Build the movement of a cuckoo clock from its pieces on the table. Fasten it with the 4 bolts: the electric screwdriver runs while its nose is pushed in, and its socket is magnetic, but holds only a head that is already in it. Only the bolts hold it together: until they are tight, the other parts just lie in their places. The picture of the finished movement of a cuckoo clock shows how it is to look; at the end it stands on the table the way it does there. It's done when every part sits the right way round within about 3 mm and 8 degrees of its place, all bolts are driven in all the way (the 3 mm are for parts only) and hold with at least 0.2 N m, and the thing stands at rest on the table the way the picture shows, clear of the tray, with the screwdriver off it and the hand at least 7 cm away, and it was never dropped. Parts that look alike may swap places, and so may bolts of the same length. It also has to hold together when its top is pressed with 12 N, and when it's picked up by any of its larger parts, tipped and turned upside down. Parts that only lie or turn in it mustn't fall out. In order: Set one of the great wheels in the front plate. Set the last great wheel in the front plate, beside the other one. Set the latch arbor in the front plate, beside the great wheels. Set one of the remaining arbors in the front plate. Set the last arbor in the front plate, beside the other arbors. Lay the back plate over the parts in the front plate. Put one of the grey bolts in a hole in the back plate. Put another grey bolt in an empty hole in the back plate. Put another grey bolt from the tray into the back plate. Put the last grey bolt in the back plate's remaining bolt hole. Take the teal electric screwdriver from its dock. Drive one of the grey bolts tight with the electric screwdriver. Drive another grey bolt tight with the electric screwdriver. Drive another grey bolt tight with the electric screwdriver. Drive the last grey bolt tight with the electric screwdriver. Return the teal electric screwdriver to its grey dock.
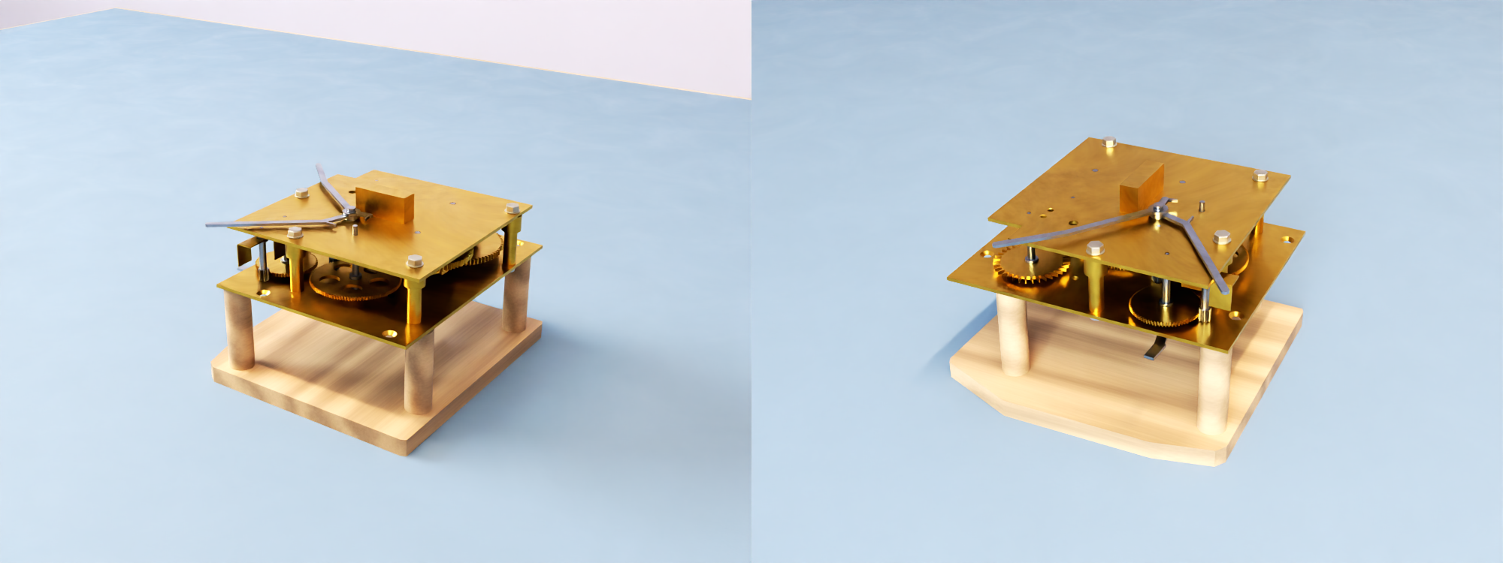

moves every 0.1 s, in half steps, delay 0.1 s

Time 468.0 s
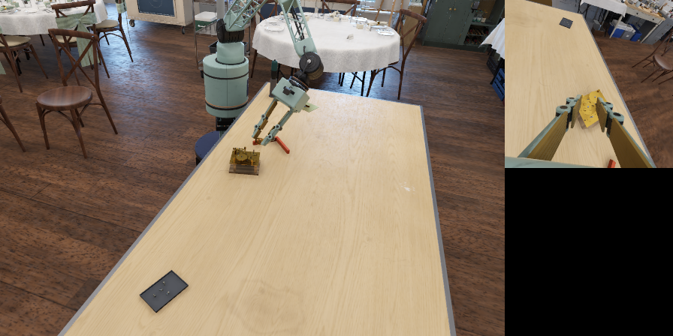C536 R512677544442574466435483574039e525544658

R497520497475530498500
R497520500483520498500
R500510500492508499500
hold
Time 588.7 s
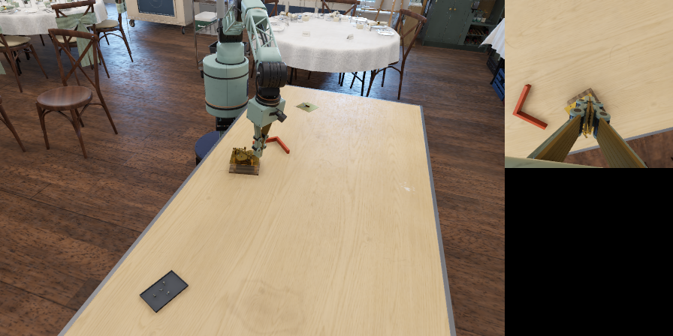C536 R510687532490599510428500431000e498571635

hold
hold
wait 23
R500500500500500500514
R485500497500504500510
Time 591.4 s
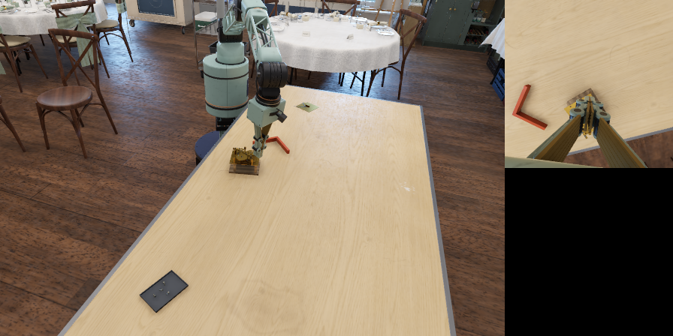C536 R510687532490599509428500431000e498571635

R462500495500512500500
R451500494500514500500
R452500496500514500500
R467500499
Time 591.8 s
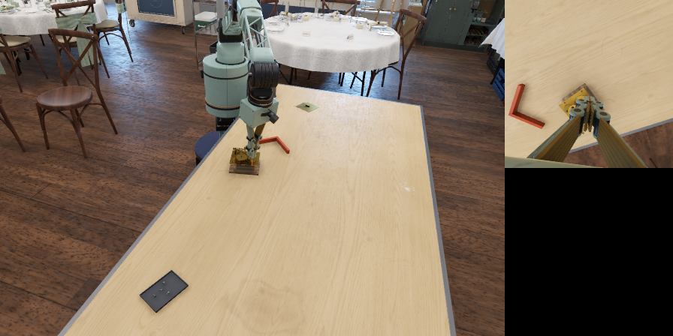C536 R501687531491599510422499438011e493571635

R486500499500504500500
R500500500
R500502500501500502500
hold
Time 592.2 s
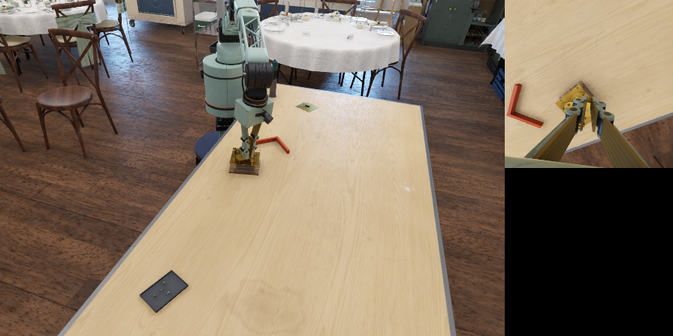C536 R499687531491599511421500439010e492571634

hold
hold
hold
R500500500
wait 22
R497504503497500497500
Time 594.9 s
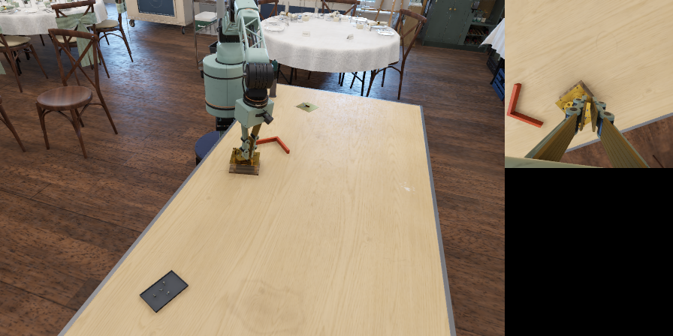C536 R499687531491599511421499439010e492572634

R494508505496502495500
R489508509493504495500
R489512512492504494500
R487512516491504492500
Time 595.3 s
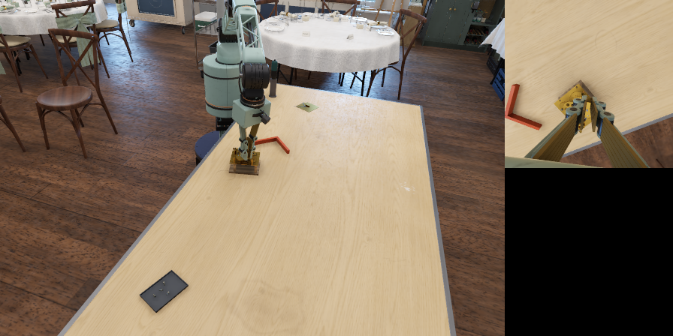C536 R497690533495600507420500440010e489565637

R486512517491506492500
R487508519491506492500
R487504516492504494500
R490504513496504495500
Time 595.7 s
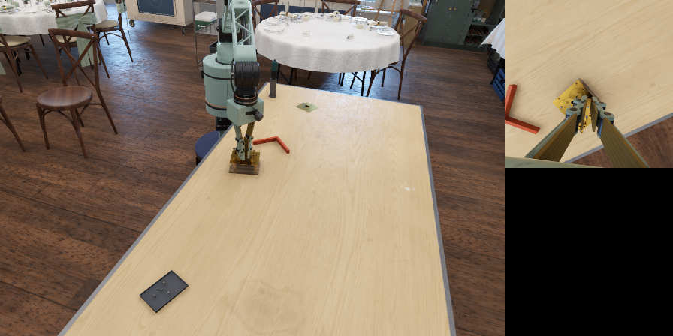C536 R494692537500600500418500443010e485555641

R495502507
R498502501500500500500
R500500500
hold
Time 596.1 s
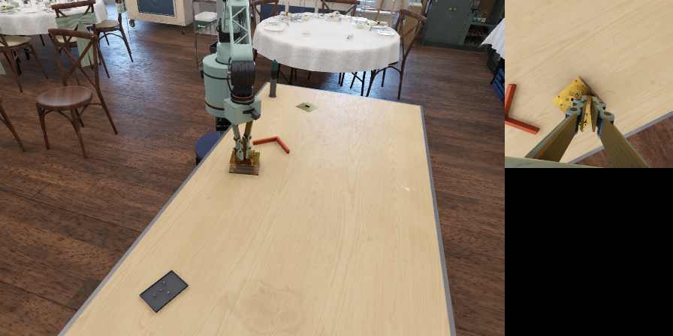C536 R494693537501600500417500444010e484554642

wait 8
R500502500
R500504500
R500504500
R500502500
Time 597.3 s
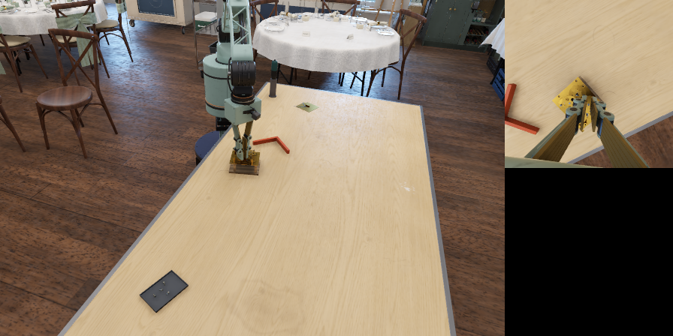C536 R494693537501600500417500444010e484554642

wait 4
R500502500
hold
R500498500
R500494500
R500492500
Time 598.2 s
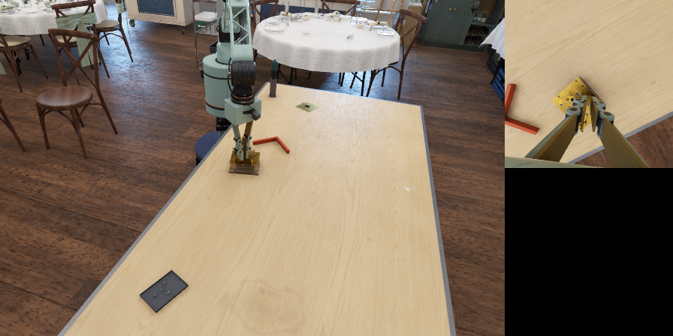C536 R494693537501600500417500444010e484554642

hold
hold
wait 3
R503498497501500502500
R508486488507500505500
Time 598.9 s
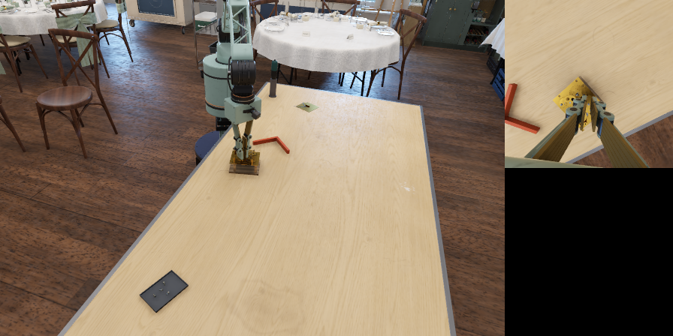C536 R494692537500600500417500444010e484554642

R515476477512500508500
R521480469515500511500
R523488468516500513500
R517498480
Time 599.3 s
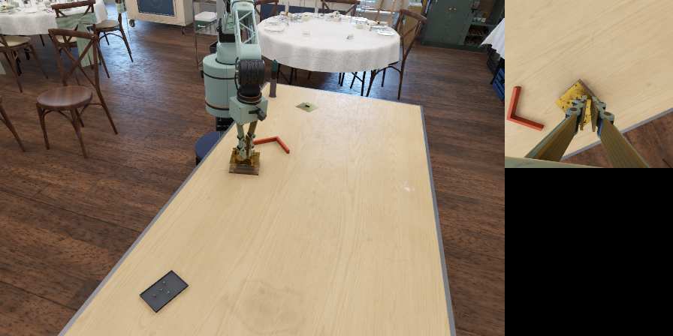C536 R498687531494599510417500444010e490569635

R505502493504500505500
hold
hold
hold
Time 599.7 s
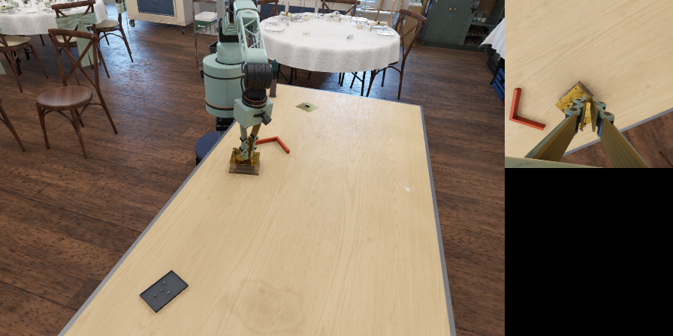C536 R498687531491599512417499444010e491573634

hold
hold
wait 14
R503492503500494497500
R506476510499480496500
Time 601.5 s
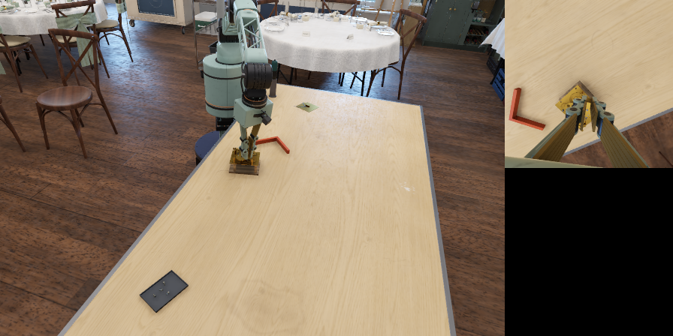C536 R499687531492599511418500443010e491572634

R511464519499466496490
R517468527499454493500
R521480532501446492500
R522486536499442493500
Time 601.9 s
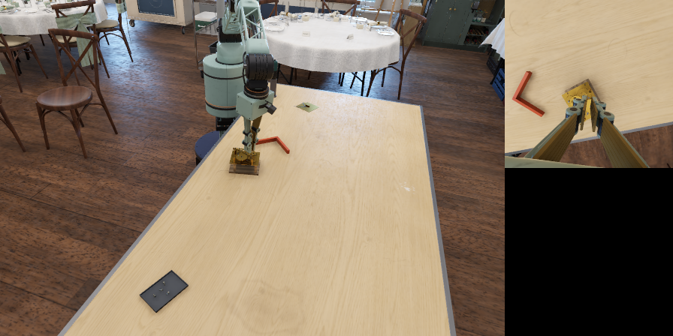C536 R502681536494599508441503419010e492560640

R525492536498440491500
R522496536498438491500
R522498536499438493500
R522500536499438493500
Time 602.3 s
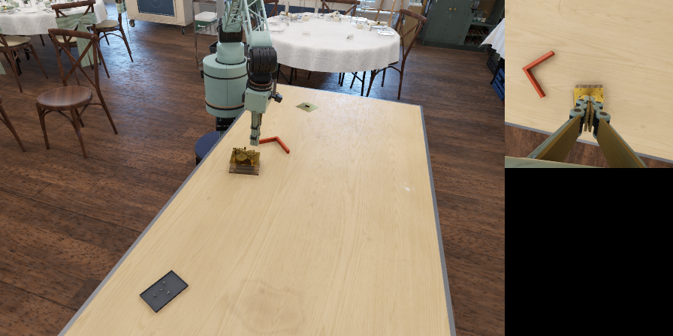C536 R508680544496600504485504401000e494547647

R522506536498440494500
R522512536498442494500
R521520532498450494500
R515528527497458497500
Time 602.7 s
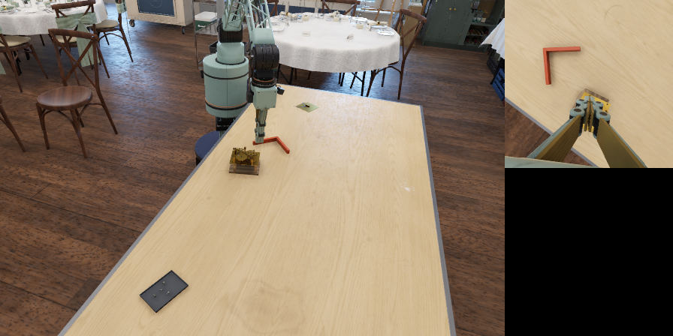C536 R513683551499600501528501404000e495540652

R510526518499472498500
hold
R500500500502498499500
hold
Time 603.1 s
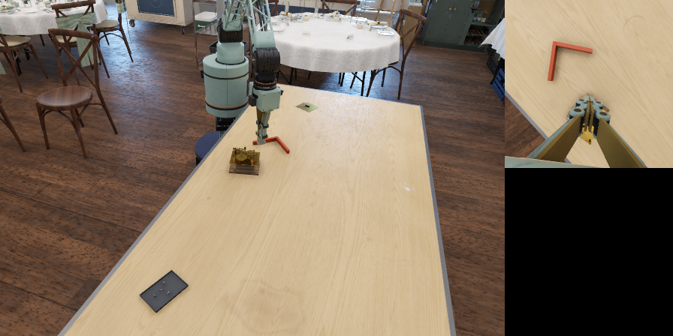C536 R514686554499600500541500409000e496539653

hold
hold
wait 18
R496504501
R484516500502500496500
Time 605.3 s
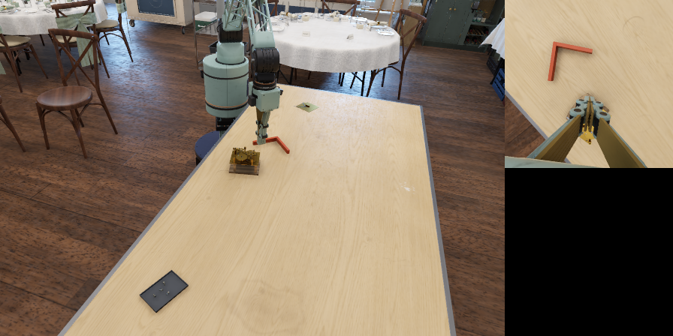C536 R514686554500600501541501409000e496540653

R472528497504500492500
R469530497504500492500
R482518500
hold
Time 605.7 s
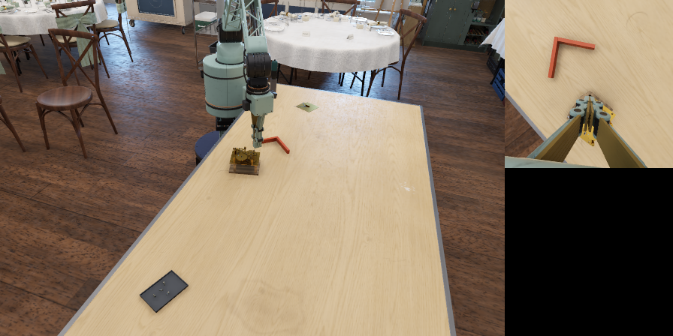C536 R509691553504600503540501409000e491542650

hold
hold
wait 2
R499500498
hold
